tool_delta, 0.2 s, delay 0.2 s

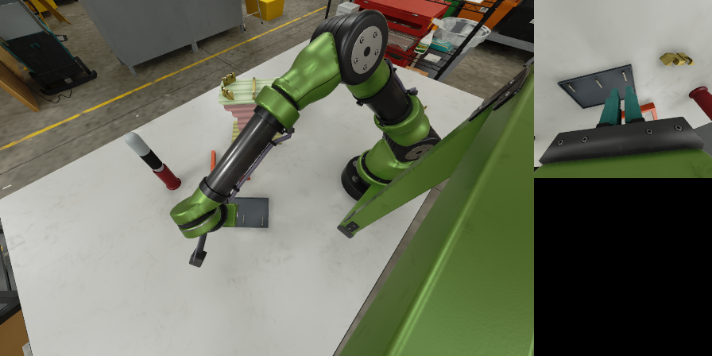R -117 472 167, -3 94 33, -100 -5 5, 12. Camera 1291, 0 86 51, 100 0 0

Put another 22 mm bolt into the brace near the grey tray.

R506459506500455490500
